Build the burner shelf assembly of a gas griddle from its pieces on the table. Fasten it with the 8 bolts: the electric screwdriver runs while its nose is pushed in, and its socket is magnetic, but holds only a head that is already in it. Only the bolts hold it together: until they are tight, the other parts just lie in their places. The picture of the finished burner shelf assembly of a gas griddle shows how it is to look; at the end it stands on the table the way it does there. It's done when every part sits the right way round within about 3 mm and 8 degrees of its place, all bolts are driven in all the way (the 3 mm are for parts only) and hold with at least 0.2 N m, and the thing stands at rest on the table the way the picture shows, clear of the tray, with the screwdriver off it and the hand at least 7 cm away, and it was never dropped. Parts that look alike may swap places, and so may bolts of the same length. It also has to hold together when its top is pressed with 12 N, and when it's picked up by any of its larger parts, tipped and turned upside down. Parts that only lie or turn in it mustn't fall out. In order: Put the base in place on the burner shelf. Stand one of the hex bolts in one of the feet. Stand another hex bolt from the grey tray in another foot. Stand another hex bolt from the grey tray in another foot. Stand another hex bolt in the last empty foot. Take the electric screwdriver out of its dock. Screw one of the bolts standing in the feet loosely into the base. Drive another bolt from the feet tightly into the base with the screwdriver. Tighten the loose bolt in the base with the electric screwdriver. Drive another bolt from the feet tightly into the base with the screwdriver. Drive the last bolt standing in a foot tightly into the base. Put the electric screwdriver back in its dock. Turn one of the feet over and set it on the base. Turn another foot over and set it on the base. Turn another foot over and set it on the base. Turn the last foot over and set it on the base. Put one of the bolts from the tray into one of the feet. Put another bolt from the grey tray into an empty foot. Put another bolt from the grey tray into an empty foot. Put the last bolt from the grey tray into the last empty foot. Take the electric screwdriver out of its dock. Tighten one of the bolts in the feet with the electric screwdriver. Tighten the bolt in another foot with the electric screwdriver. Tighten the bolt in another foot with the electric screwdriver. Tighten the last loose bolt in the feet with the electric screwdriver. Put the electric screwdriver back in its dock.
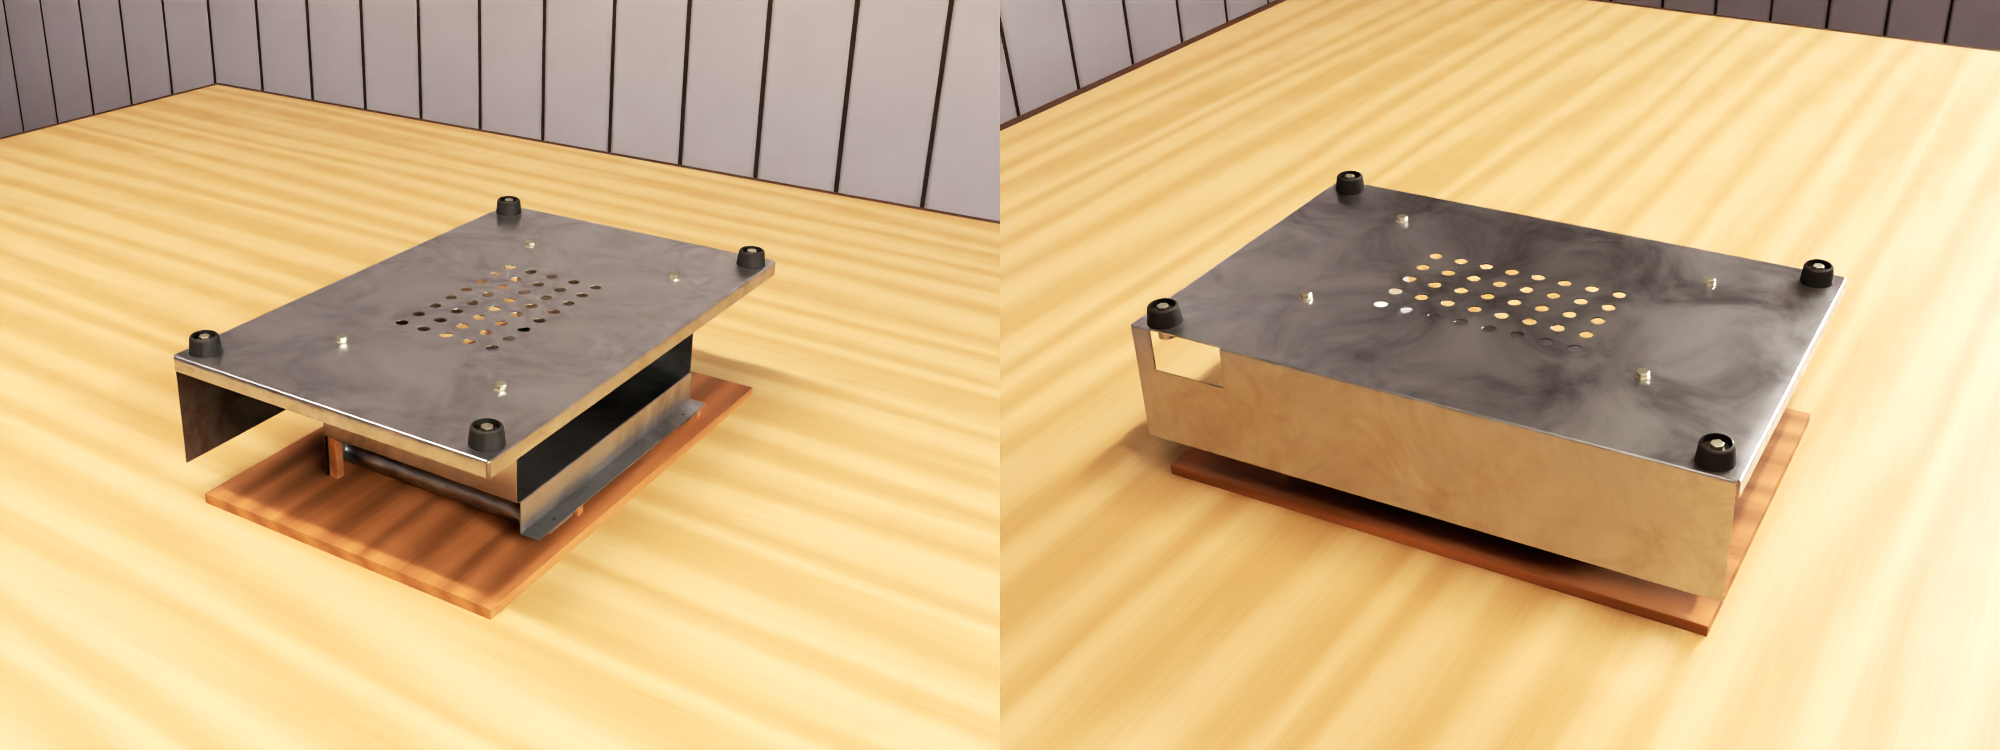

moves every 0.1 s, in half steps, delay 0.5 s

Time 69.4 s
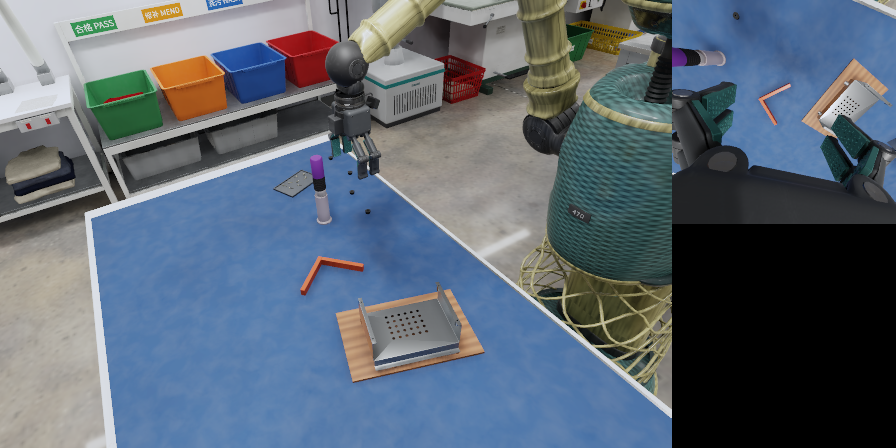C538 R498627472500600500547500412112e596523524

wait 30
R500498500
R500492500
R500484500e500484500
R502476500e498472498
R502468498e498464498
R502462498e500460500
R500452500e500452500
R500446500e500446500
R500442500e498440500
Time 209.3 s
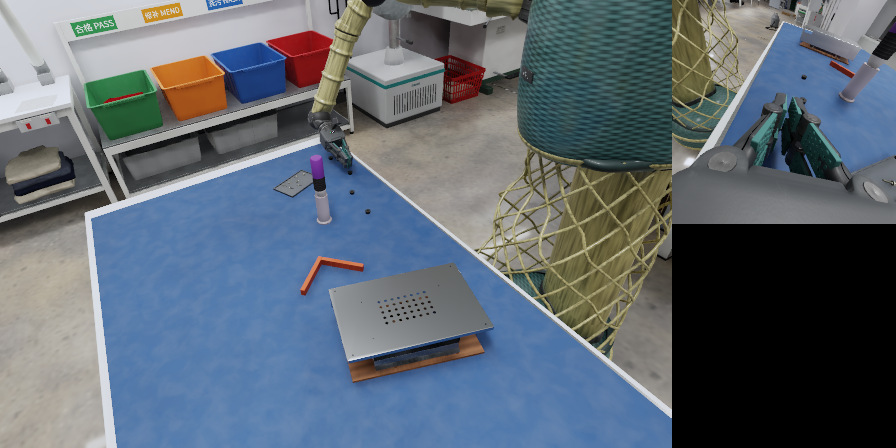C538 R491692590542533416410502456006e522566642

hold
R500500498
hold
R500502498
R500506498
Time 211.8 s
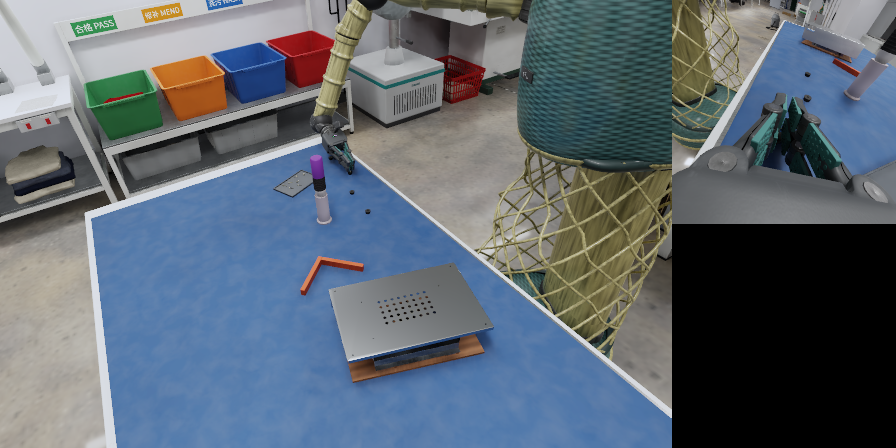C538 R492695590543533416411502455006e521568641

hold
hold
hold
hold
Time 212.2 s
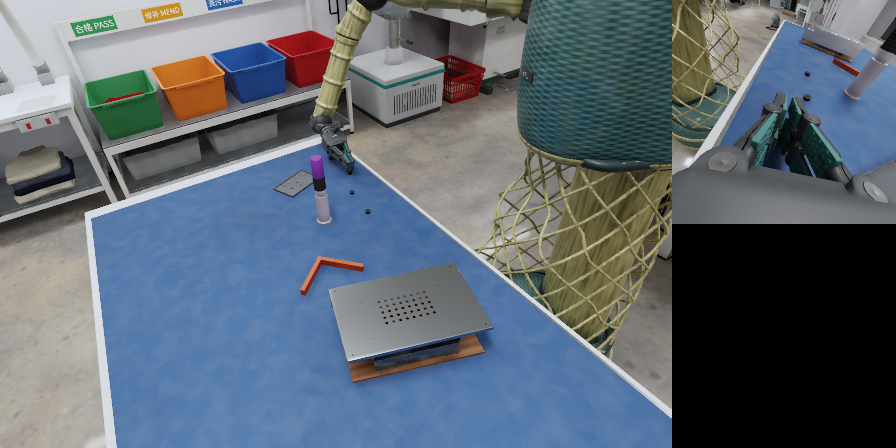C538 R492695590543533416411502455006e521569641

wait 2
Re512504523
hold
R500500500
R500500498498500500500
R500500500496500498500
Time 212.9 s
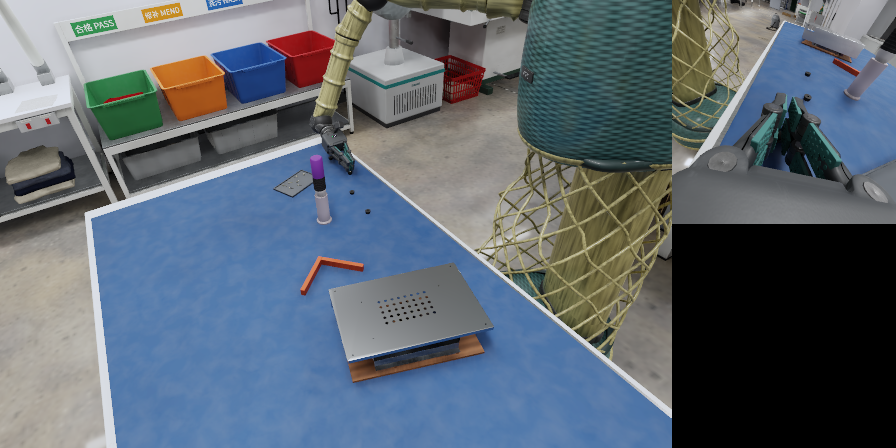C538 R492695590543533416411502455006e521569641

R500500502494500497500
R500500502492500497500
R498500502492500497500
R498500500492500499500
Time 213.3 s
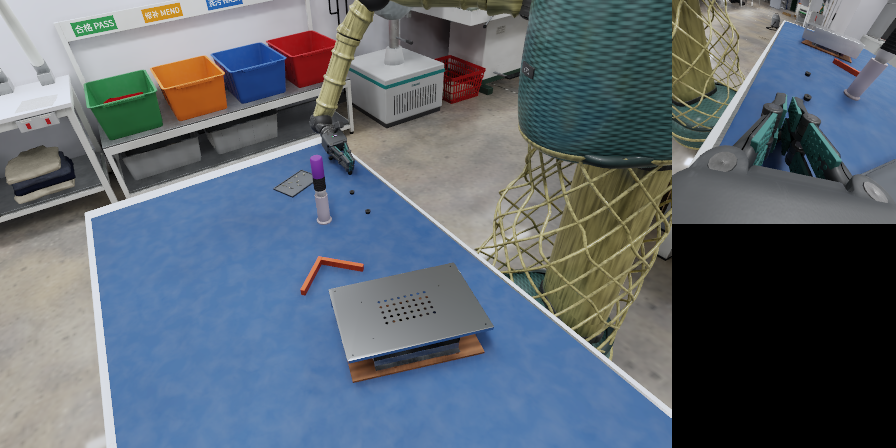C538 R492695590543533416411502455006e523570644

R500500500494500499500
R500498500496500498500
hold
hold
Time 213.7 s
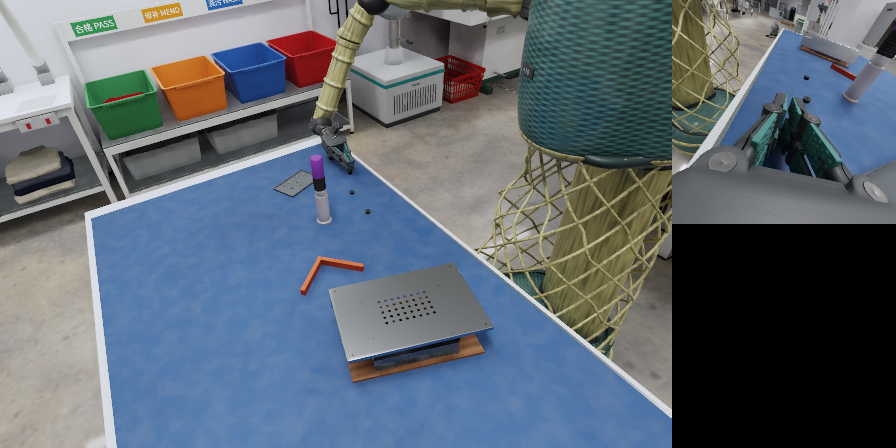C538 R492695591544527414411501455006e523573645

hold
R502500500
hold
hold
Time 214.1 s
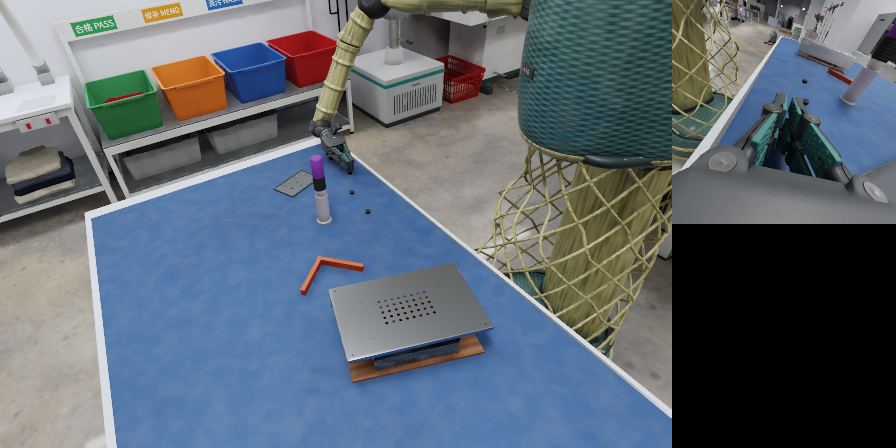C538 R491695591544523413411500455006e523576645

hold
R500500498500500500518
hold
hold
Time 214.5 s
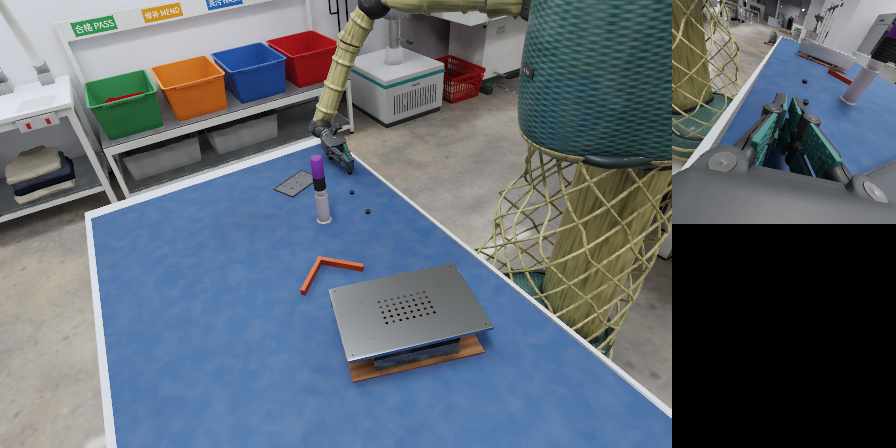C538 R491695591544523413411500455006e523576645

hold
hold
hold
hold
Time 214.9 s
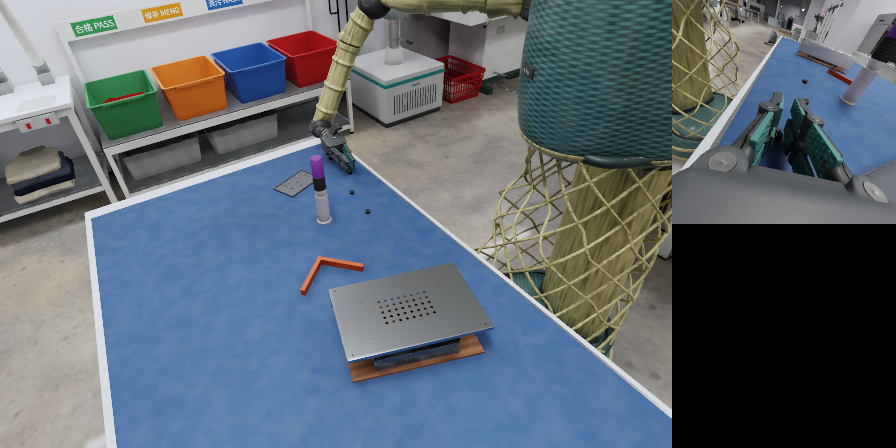C538 R491696591544523413411500455025e523576645

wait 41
R500498500
R498484504
R493464513502500500505
R477450512514502503500
R461444508533504507500
R452450499547506509497
R447464491555508513500
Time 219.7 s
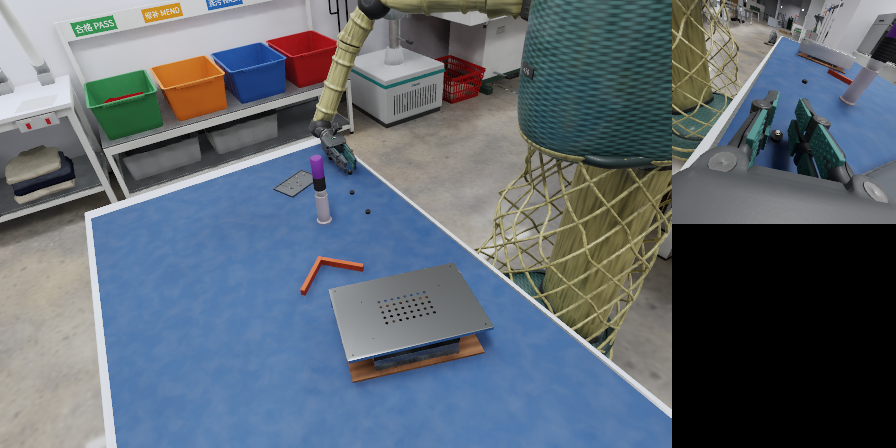C538 R491695591544523413411500455024e523576645

R443478490558510514500
R439484488558512514500
R438492486558514516500
R438496482558516518500
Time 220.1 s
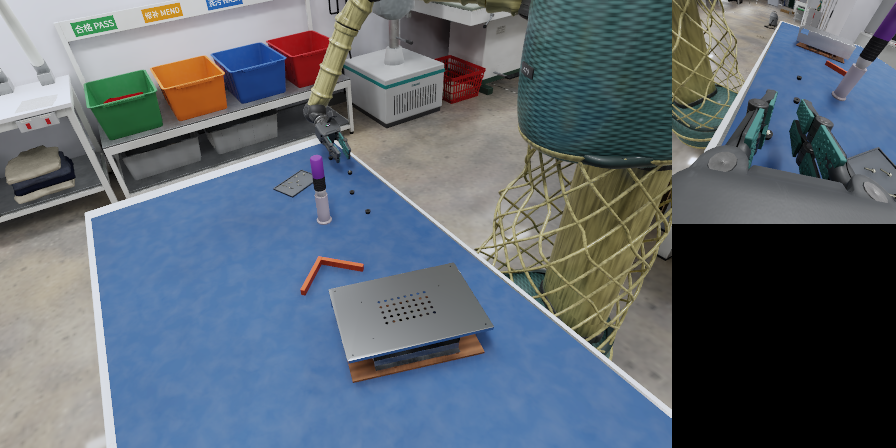C538 R485685594541538417410505458029e524563645

R440502482558516518500
R440508482556516519500
R440522484552516521500
R441538488548516521500
